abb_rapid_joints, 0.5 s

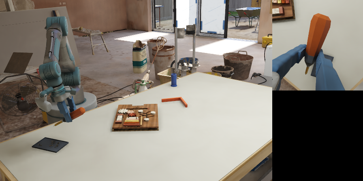R joints 36 26 94 14 61 113, 516 -291 133, 14 17 -98, 41 -91 -10, 33. Torso joints 16. Base. Camera 1688 -879 713, -71 62 -34, 67 74 -5
MoveAbsJ [36.4,26.1,93.6,14.4,60.5,112.7], vmax, fine, tool0;
g_MoveTo 33.3;
Set_torso [15.8];
Set_base [0.0,0.0,0.0];

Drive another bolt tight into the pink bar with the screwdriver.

MoveAbsJ [33.6,23.6,96.8,30.4,66.7,94.2], vmax, fine, tool0;
g_MoveTo 19.5;
